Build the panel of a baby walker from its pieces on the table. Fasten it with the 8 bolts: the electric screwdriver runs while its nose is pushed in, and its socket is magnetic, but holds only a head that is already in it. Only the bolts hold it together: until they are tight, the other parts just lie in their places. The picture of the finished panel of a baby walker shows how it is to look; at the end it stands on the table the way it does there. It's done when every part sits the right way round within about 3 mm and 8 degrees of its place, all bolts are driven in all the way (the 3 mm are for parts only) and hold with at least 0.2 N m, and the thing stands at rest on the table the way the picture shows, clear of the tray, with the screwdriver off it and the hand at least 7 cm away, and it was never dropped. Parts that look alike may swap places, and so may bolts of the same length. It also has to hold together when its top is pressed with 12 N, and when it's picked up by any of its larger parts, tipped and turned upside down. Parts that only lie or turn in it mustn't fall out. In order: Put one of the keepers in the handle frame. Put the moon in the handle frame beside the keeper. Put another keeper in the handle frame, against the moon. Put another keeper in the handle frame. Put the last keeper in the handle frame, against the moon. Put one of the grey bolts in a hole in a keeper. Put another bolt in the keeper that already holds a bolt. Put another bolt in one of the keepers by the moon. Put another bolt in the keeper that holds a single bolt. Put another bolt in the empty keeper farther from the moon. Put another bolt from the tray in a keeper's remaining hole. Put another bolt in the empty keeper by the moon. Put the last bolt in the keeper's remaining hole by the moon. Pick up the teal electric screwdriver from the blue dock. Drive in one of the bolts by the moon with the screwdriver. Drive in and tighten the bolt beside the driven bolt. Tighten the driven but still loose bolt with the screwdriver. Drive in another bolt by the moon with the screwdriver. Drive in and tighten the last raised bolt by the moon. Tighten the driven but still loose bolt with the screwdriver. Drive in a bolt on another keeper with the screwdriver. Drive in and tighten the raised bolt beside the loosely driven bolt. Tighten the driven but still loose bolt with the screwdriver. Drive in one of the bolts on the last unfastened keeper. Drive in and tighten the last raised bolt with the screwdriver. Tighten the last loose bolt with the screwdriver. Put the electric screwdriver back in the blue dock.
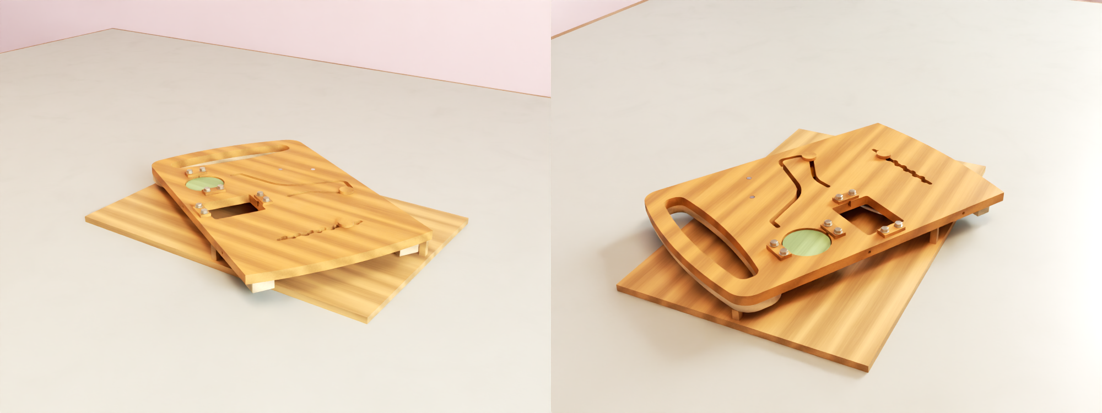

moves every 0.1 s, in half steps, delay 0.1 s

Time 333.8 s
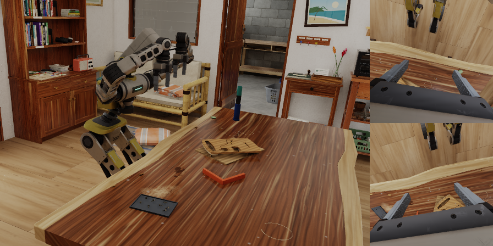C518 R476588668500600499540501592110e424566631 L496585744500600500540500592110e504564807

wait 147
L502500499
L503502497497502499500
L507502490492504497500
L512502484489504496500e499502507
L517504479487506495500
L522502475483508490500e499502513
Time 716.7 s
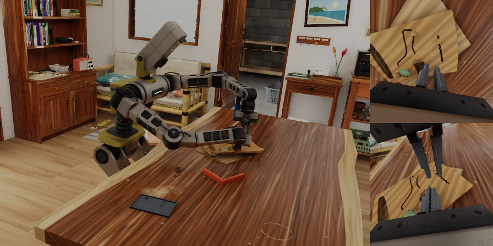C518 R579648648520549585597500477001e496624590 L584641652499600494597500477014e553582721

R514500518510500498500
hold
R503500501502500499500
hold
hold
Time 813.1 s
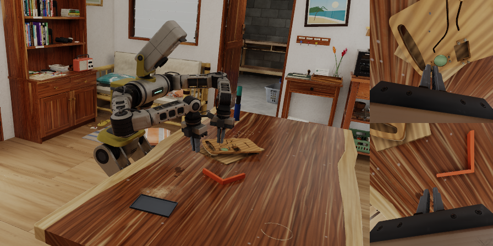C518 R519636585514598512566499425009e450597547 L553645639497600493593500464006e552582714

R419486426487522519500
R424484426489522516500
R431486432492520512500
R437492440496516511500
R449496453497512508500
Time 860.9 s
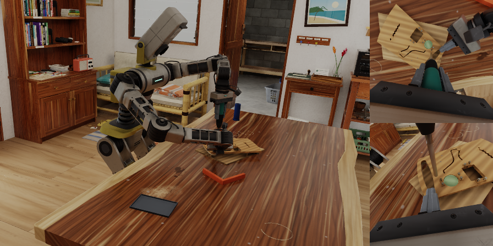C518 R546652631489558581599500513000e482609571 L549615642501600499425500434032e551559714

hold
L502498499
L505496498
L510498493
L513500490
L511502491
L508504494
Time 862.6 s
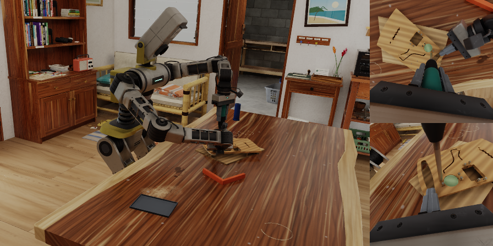C518 R546652631489558581599500513000e482609571 L551617640502600499425501434032e551560712

hold
hold
L499504498
L500500500
L503498501
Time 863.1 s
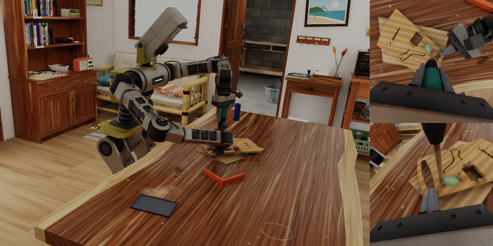C518 R546652631489558581599500513000e482609571 L551617639503600499425502434032e551560712

L503498501
hold
L498500501
L498502501
hold
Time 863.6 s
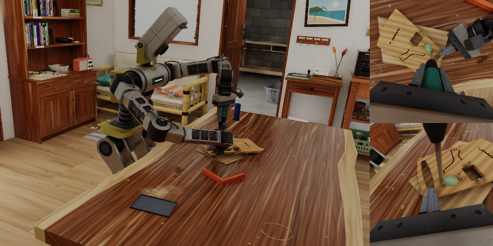C518 R546652631489558581599500513000e482609571 L552617639501600499425500434032e551560712

hold
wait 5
L501504502
L501508502
L501510502
L503512501
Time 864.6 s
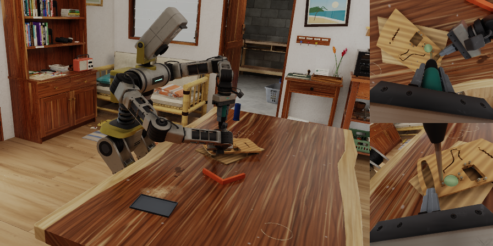C518 R546652631489558581599500513000e482609571 L552617640501600499425500434032e551561712

L503514501
hold
hold
hold
hold
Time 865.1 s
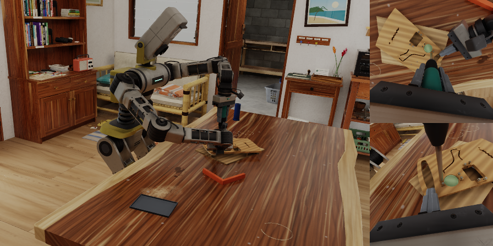C518 R546652631489558581599500513000e482609571 L552618640501600499425500434032e551561712

hold
hold
hold
hold
hold
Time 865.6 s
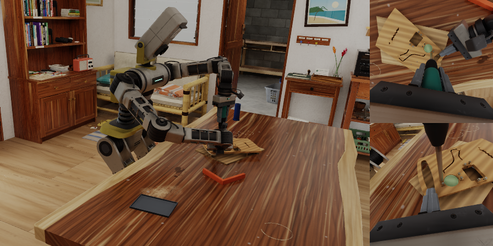C518 R546652631489558581599500513000e482609571 L552618640501600499425500434032e551561712

hold
hold
hold
L500506500
L500502500
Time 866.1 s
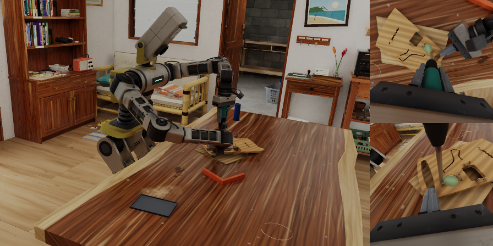C518 R546652631489558581599500513000e482609571 L552618640501600499425500434032e551561712

L500500500
L500500500
hold
hold
hold
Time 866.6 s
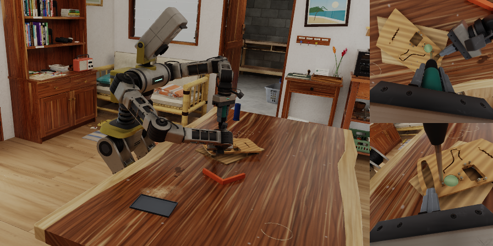C518 R546652631489558581599500513000e482609571 L552617639501600499425500434032e551561712

hold
hold
hold
hold
hold
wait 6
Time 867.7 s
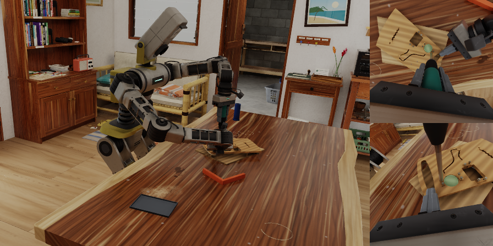C518 R546652631489558581599500513000e482609571 L552617639501600499425500434032e551561712

hold
hold
hold
hold
hold
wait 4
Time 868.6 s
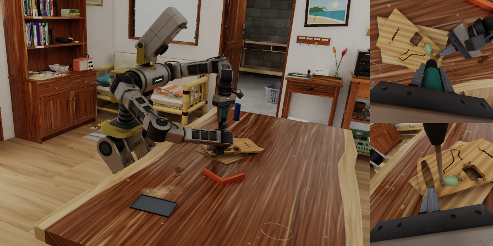C518 R546652631489558581599500513000e482609571 L552617639501600499425500434032e551561712

hold
hold
hold
hold
hold
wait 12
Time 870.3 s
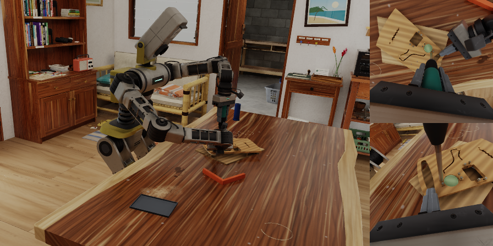C518 R546652631489558581599500513000e482609571 L552617639501600499425500434032e551561712

hold
hold
hold
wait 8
L500498500
L500494500
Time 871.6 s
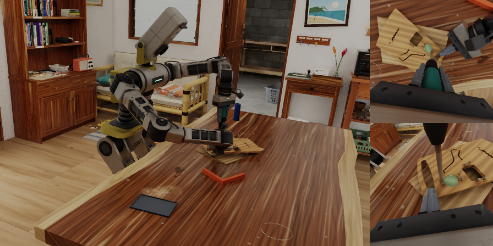C518 R546652631489558581599500513000e482609571 L552617639501600499425500434032e551561712

L500488500
L501484497
L503484492
L506492484
L504496485
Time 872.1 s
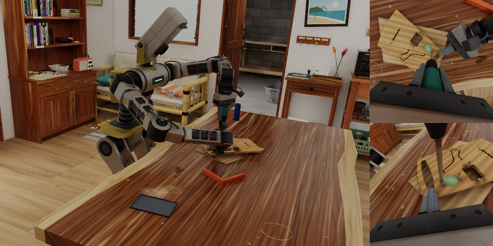C518 R546652631489558581599500513000e482609571 L552615639501600499425500434032e551560711

L502502490
L503504497
L502506499
L500504500
L500502500
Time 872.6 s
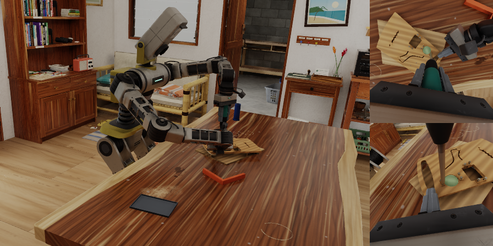C518 R546652631489558581599500513000e482609571 L553616637501600499425500434032e551560709

L497504499
L496504500
L493506499
L494508501
L495510502
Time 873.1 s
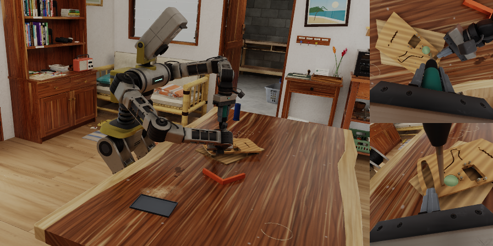C518 R546652631489558581599500513000e482609571 L552616636501600499425500434032e551561709

L496510502
hold
hold
L502502499
L504498500
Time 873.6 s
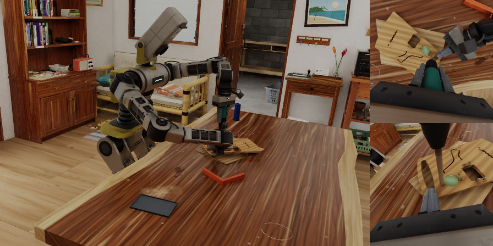C518 R546652631489558581599500513000e482609571 L552617636502600499425501434032e551561709

L504498500
L503498501
hold
hold
L500500500
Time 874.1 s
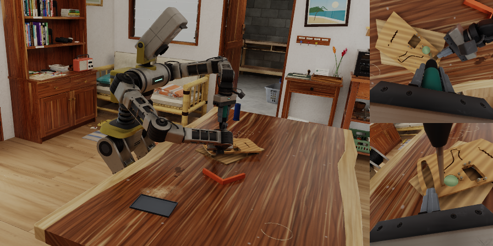C518 R546652631489558581599500513000e482609571 L553617636501600499425500434032e551561709

L500502500501500502500
hold
L500502500
hold
hold
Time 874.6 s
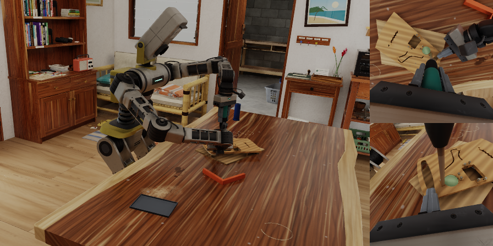C518 R546652631489558581599500513000e482609571 L553617636501600499425500434032e551561709

hold
hold
hold
L500506500
L500510500
L500512500
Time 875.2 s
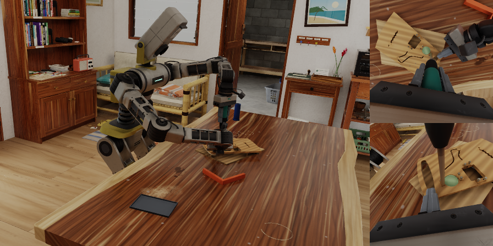C518 R546652631489558581599500513000e482609571 L553617636501600499425500434032e551561709

L501512502
L501512502
hold
hold
hold
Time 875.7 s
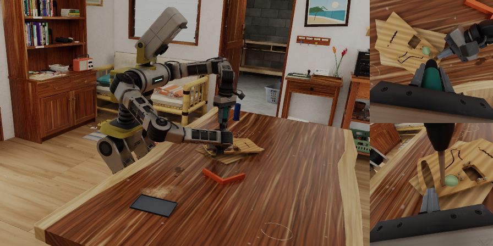C518 R546652631489558581599500513000e482609571 L553618636501600499425500434032e551561709

hold
hold
L500508500
hold
hold
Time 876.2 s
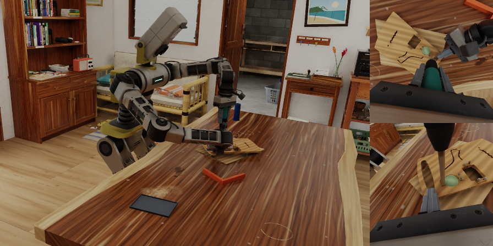C518 R546652631489558581599500513000e482609571 L553618636501600499425500434032e551561709

hold
hold
hold
hold
hold
